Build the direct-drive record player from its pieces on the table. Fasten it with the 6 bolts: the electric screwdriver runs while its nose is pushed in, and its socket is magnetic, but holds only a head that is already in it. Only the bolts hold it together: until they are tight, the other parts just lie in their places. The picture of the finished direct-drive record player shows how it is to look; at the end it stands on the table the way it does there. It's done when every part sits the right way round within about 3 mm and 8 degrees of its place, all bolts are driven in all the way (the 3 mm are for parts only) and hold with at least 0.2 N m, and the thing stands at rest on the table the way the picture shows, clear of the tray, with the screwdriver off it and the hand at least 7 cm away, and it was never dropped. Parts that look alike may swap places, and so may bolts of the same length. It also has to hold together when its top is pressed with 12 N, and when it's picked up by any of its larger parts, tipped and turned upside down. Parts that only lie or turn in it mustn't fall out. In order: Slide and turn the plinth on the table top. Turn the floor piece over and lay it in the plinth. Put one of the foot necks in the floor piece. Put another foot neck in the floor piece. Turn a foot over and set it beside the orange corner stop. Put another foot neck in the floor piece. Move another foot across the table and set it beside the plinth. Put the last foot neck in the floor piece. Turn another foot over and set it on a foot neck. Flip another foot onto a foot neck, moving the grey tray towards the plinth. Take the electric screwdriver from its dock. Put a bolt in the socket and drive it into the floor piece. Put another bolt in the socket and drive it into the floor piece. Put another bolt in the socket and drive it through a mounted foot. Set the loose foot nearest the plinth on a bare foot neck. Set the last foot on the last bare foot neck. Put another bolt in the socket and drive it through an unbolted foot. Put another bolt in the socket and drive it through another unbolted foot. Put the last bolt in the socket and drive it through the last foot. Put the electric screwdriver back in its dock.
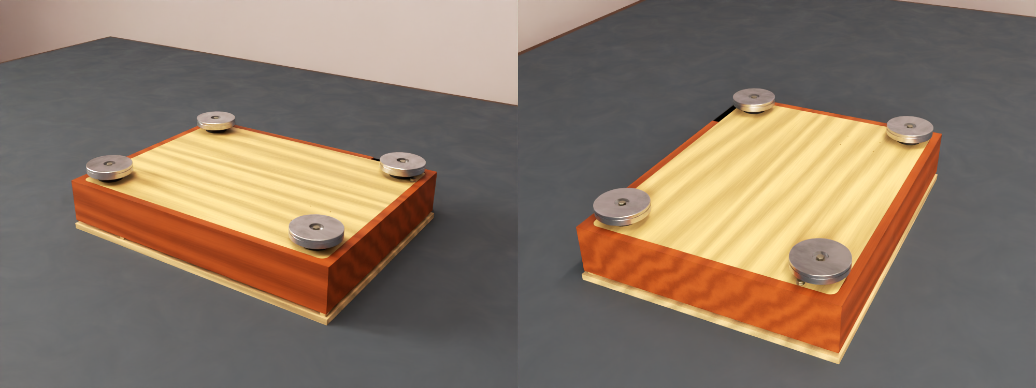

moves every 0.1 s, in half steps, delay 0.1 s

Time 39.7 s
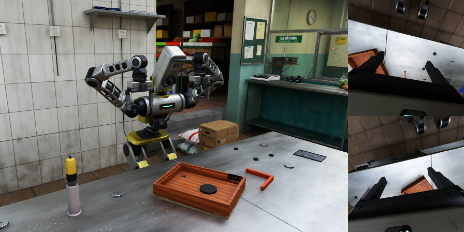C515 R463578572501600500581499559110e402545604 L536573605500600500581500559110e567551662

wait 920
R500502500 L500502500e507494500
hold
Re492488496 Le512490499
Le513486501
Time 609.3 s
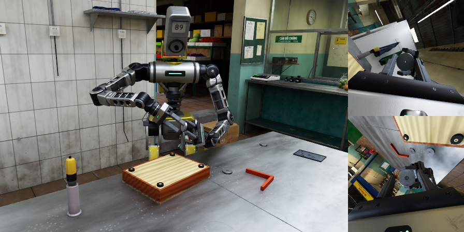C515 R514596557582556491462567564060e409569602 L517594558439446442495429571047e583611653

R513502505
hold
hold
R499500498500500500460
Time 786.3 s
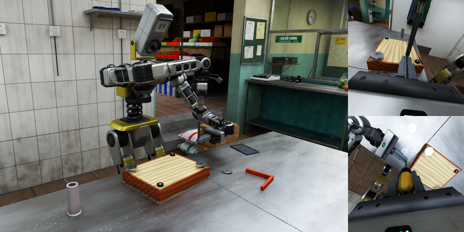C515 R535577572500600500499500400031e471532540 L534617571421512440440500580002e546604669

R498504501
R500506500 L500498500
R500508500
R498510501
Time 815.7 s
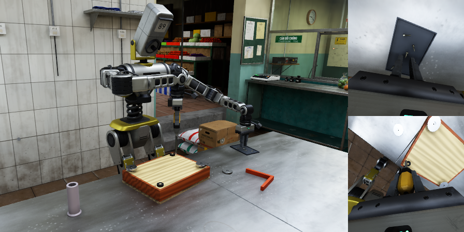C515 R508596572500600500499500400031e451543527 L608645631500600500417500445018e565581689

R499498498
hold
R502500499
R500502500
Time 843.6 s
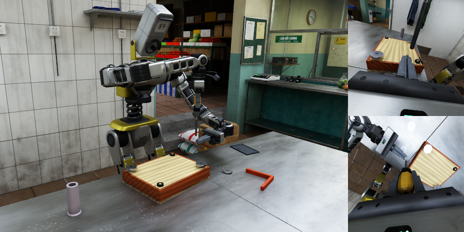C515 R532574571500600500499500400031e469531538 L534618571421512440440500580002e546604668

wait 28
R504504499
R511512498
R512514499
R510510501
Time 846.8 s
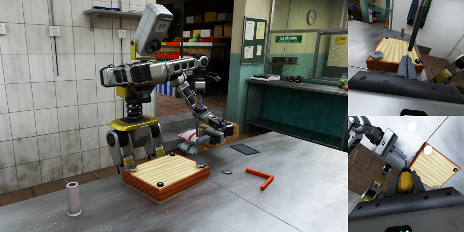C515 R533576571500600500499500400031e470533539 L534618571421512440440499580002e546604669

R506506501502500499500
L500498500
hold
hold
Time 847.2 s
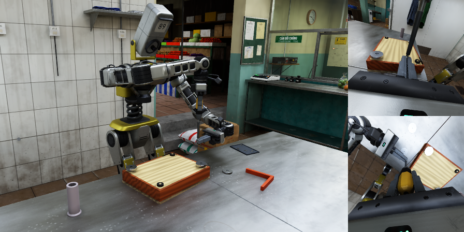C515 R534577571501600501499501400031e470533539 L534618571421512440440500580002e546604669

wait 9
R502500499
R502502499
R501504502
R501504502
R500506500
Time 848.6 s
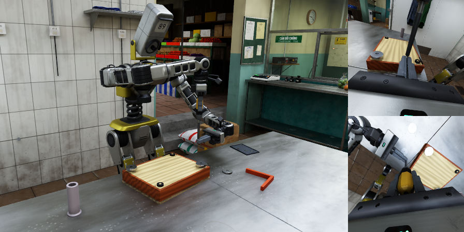C515 R534578571501600501499501400031e470534539 L534618571421512440440499580002e546604669

R500508500
R500508500
R500510500
R500510500
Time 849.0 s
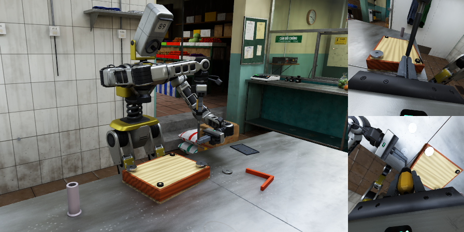C515 R534579571500600501499501400031e470534539 L534619571421512440440499580002e546604669

hold
hold
R498506501
hold
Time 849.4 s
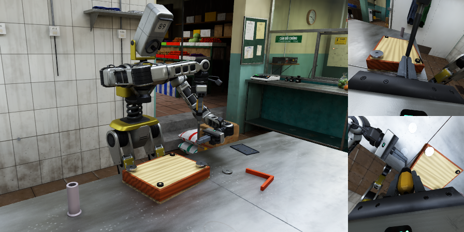C515 R534580571501600501499501400031e470534539 L534618571421512440440499580002e546604669

R500500500
R499496498
L498498501498500501500
R498500501
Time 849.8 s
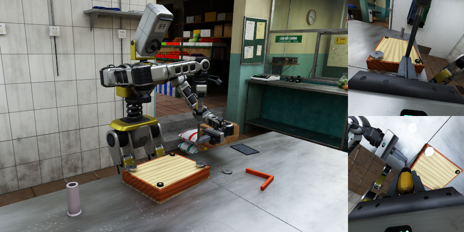C515 R534579571501600501499501400031e470534539 L534618571421512440440500580001e546604669

L500500500
R500500500
hold
hold
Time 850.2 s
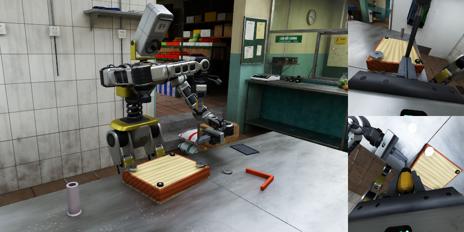C515 R534579571501600501499501400031e470534539 L534618571421512440440500580000e546604668

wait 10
L500500500500500500514
hold
hold
hold
hold
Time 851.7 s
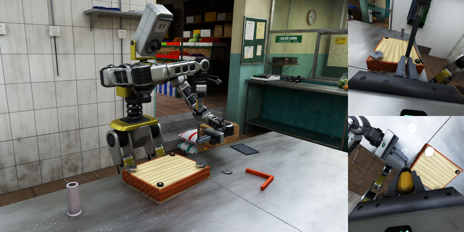C515 R534579571501600501499501400031e470534539 L534618571421512440440500580015e546604668

hold
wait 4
R500492500
R500482500
R500474500
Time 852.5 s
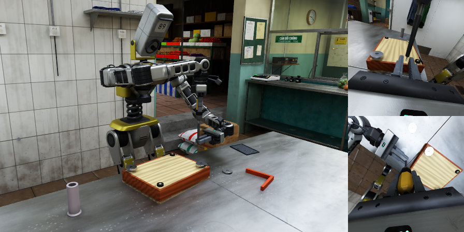C515 R534578571501600501499501400031e470533539 L534618571421512440440500580015e546604668

R502468499
R500472500
R500484500
hold
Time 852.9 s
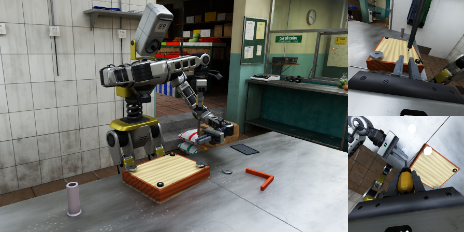C515 R534573571501600501499501400031e470531540 L534618571421512440440500580015e546604668

hold
hold
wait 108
R498498497 L502498503
R485502478 L520496515
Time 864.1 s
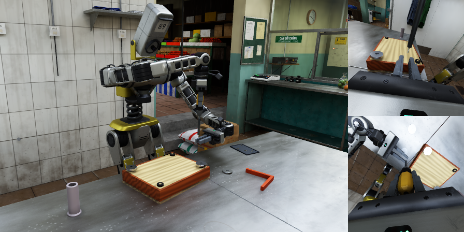C515 R534573571501600501499501400031e470531540 L534618571421512440440500580015e546604669

R469508454 L543496531501500497500
R457512433 L558504540515498480500
R449514421 L563514544531496460500
R447514418 L566522547541492450500
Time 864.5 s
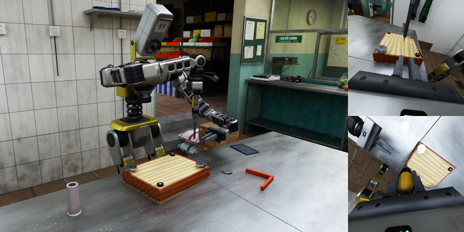C515 R526575557501600501499501400031e459533532 L545619579425530441439500579015e553598675

R447516418 L567528549543488449500
R446516416 L570528547542482452500
R447514415 L572526546543476456504e527460533
R446512416 L569522545544468461500
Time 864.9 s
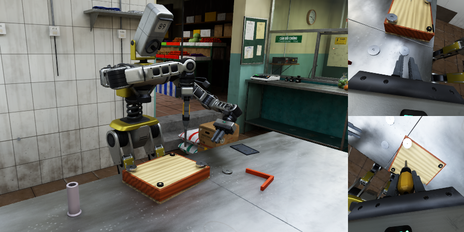C515 R514579539501600501499501400031e444536525 L561625590451571450428499570019e561588684

R444512417 L567522546541462465497
R444514417498500501500 L565522546540456470500
R446514416 L565520546540452478500
R446514416 L562520545538448484500
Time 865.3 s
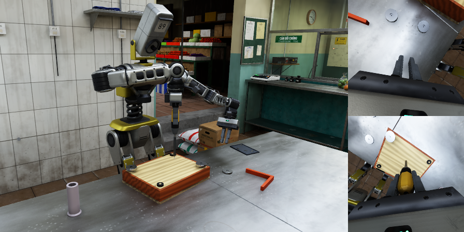C515 R502582521501600500499501400031e431539522 L575629600483592466410500543016e565582688

R447514415e454502497 L561516543534444489500
R447514415 L555514542530440494500
R447514418 L553512539525438498500
R451520427 L548512535522436500505
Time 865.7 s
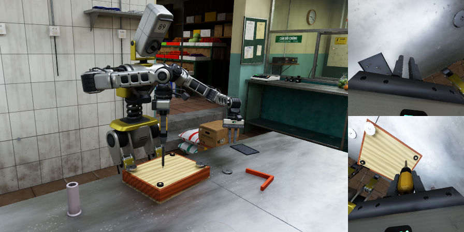C515 R490586502501600501499501400031e421540522 L588633609500599484400500500016e566581686

R459522439 L544512533518436502500
R472524459 L542512534515436504497
R485524478 L542512534512434504500
R494514492 L544514533508434504500
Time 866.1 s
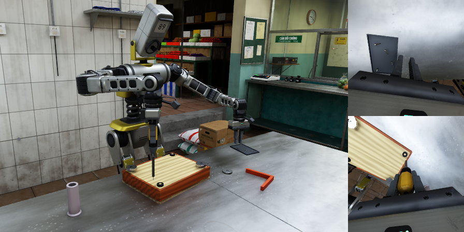C515 R484592492501600500499500400031e418543522 L597635616502600497412500452018e567581684

L544518533505434504500
R500498500 L537520530504434502500
L528522524503436501500
L520530515500454500500e490514492
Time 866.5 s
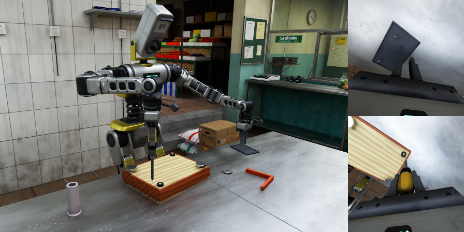C515 R483592492501600500499500400031e418543522 L606640623500600500446500416018e566582683

L514538510500476500500
L509528506
L504510502
L500500500
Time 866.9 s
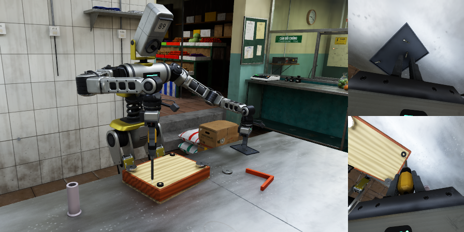C515 R483592492501600500499500400031e418542522 L608645624500600500455500410018e565584681

hold
hold
hold
hold
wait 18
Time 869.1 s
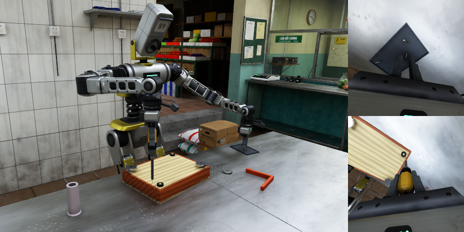C515 R483592492501600500499500400031e418542522 L608645624500600500455500411018e565584681

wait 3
R504502499
R510508501
R514512500
R513510498
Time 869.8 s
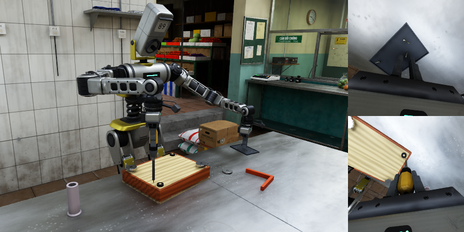C515 R485594492501600500499500400031e419543522 L608645624500600500455500411018e565584681

R509506499
hold
hold
hold
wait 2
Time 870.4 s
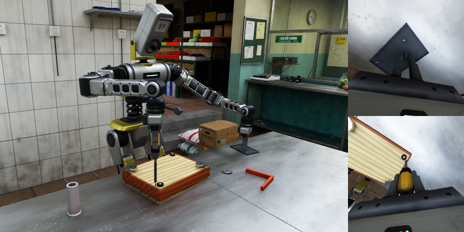C515 R486595492501600500499500400031e421543522 L608645624500600500455500411018e565584681

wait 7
R501500502
hold
R500502500
R500502500
R500502500
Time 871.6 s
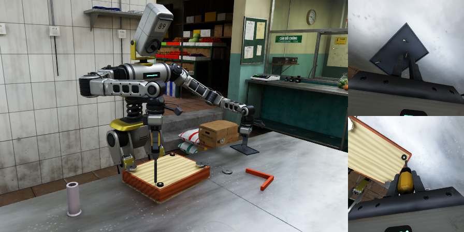C515 R487596492501600500499500400031e421544522 L608645624500600500455500411018e565584681

hold
hold
hold
hold
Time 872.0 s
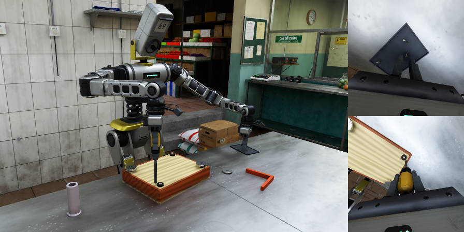C515 R487596492501600500499500400031e421544522 L608645624500600500455500411018e565584681

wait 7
R500500500
R498502501
R498504501
R500504500
R500504500
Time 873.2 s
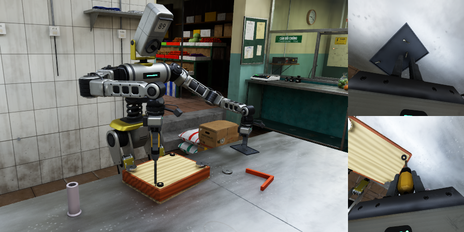C515 R486597492501600500499500400031e420544522 L608645624500600500455500411018e565584681

hold
R498502501
R500502500
R501502502
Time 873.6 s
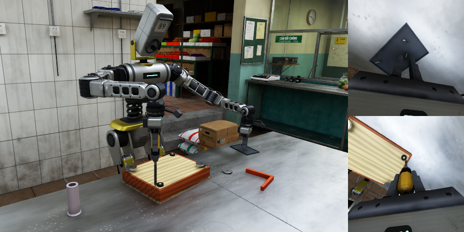C515 R486598492501600500499500400031e420545522 L608645624500600500455500411018e565584681

R501500502501500502500
hold
hold
hold
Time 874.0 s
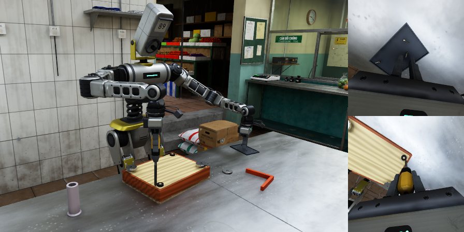C515 R487598492500600500499500400031e421545522 L608645624500600500455500411018e565584681

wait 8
R500502500
R500504500
R501506502
hold
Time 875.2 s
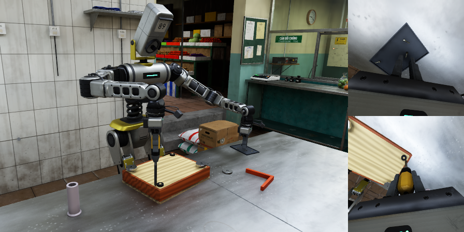C515 R487598492500600500499500400031e421545522 L608645624500600500455500411018e565584681

R501508502
hold
R498506501
R498506501
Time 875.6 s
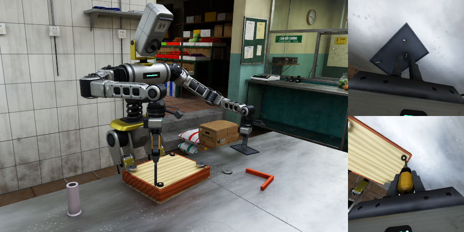C515 R487599492500600500499500400031e421545522 L608645624500600500455500411018e565584681

hold
R500508500
hold
hold
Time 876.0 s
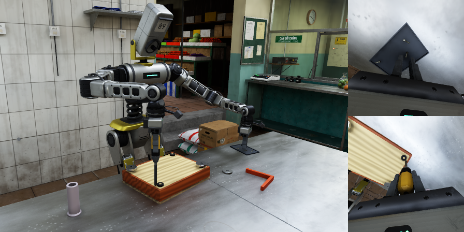C515 R487599492500600500499500400031e421545522 L608645624500600500455500411018e565584681

hold
R499508503
hold
hold
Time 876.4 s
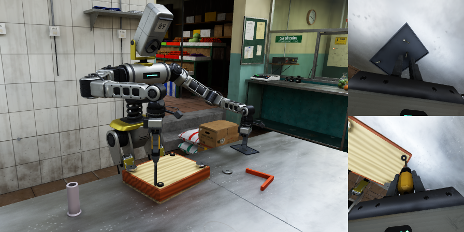C515 R487599492500600500499500400031e421545522 L608645624500600500455500411018e565584681

hold
hold
hold
hold
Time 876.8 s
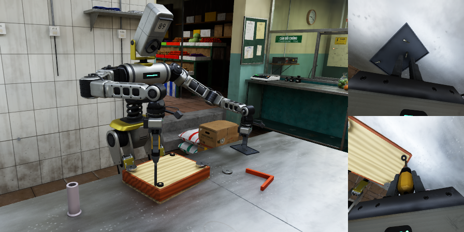C515 R487599492500600500499500400031e421545522 L608645624500600500455500411018e565584681

hold
hold
hold
R497508499
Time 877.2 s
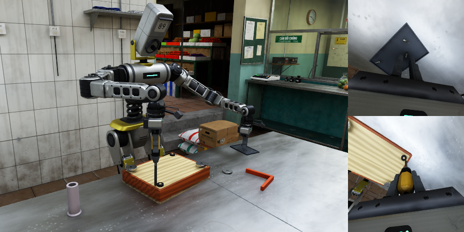C515 R487599492500600500499500400031e421545522 L608645624500600500455500411018e565584681

hold
hold
R500508500
hold
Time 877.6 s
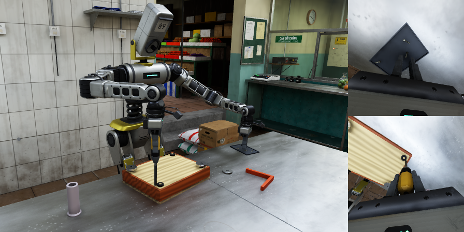C515 R487599492501600500499500400031e421545522 L608645624500600500455500411018e565584681

hold
hold
R498508501
hold
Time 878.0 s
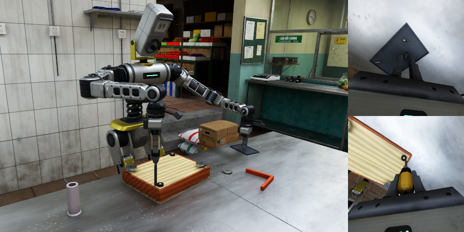C515 R487599492500600500499500400031e421545522 L608645624500600500455500411018e565584681

hold
hold
hold
R500508500
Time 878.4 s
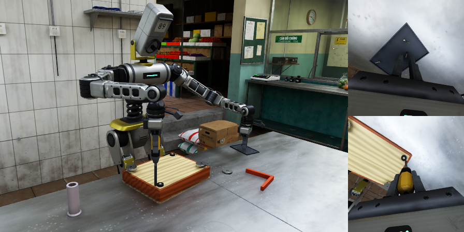C515 R487599492501600500499500400031e421545522 L608645624500600500455500411018e565584681

hold
R498508501
hold
hold
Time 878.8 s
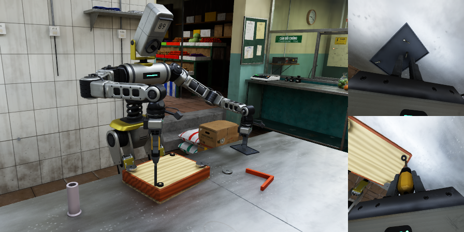C515 R487599492500600500499500400031e421545522 L608645624500600500455500411018e565584681

hold
hold
R498508501
hold
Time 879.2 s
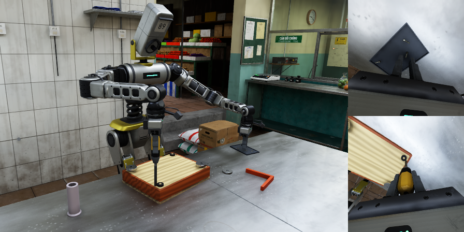C515 R487600492501600500499500400031e421545522 L608645624500600500455500411018e565584681

hold
R500508500
hold
hold
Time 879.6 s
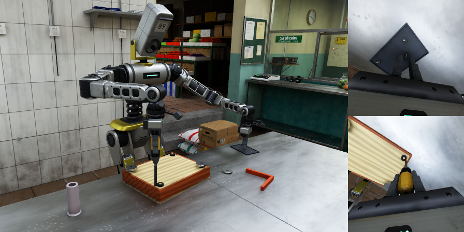C515 R487600492500600500499500400031e421545522 L608645624500600500455500411018e565584681

hold
hold
R498508501
hold
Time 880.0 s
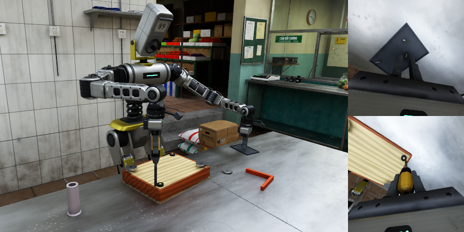C515 R487600492500600500499500400031e421545522 L608645624500600500455500411018e565584681

hold
hold
hold
hold
